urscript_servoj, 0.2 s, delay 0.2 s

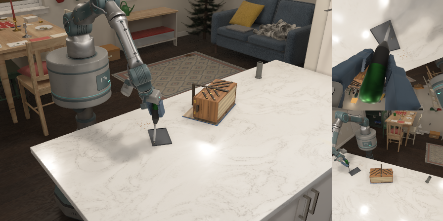R joints 35 59 79 25 59 -134, 569 -268 925, 1 44 -90, -99 12 4, 36. Torso joints 305. Base. Camera 1124 -1556 1674, -31 83 -47, 94 35 -1
servoj([0.6136, 1.0378, 1.3703, 0.4405, 1.0336, -2.3402])
rq_move(154)
set_torso([0.305])
set_base([0.000, 0.000, 0.0000])

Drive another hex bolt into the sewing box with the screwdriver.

servoj([0.3728, 1.0253, 1.3661, 0.0444, 0.9623, -1.8691])
rq_move(255)
set_base([0.000, 0.000, -0.0006])
